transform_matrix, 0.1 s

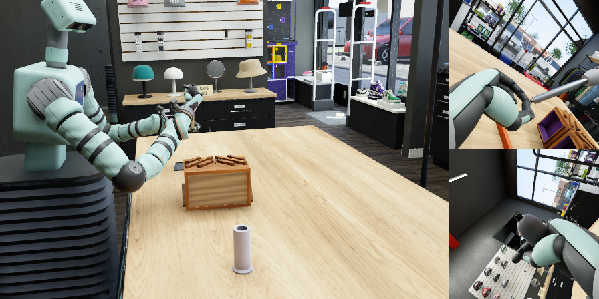R 483 45 350, -23 78 59, 97 21 11, 0, tips 11 48 97, 18 24 96, 5 35 64. L 498 100 175, 18 -98 -7, -98 -18 0, 0, tips 15 -34 90, 16 -44 92, 5 -36 59. Base. Camera 354 -1507 543, 16 95 -27, 99 -17 -3
right matrix: 0.037 0.972 -0.234 0.483 -0.596 0.209 0.775 0.045 0.802 0.110 0.587 0.350; gripper: 0.000; thumb: 0.011 0.048 0.097; index: 0.018 0.024 0.096; middle: 0.005 0.035 0.064
left matrix: 0.011 -0.984 0.176 0.498 -0.065 -0.176 -0.982 0.100 0.998 0.000 -0.066 0.175; gripper: 0.000; thumb: 0.015 -0.034 0.090; index: 0.016 -0.044 0.092; middle: 0.005 -0.036 0.059
base: 0.000 0.000 0.000

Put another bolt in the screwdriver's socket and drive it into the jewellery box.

right matrix: 0.036 0.972 -0.233 0.483 -0.594 0.208 0.777 0.046 0.803 0.110 0.585 0.349; thumb: 0.018 0.058 0.092; index: 0.020 0.017 0.090; middle: 0.005 0.035 0.061
left matrix: 0.011 -0.984 0.176 0.498 -0.065 -0.176 -0.982 0.099 0.998 -0.001 -0.066 0.175; thumb: 0.015 -0.035 0.089; index: 0.016 -0.043 0.092; middle: 0.005 -0.037 0.059
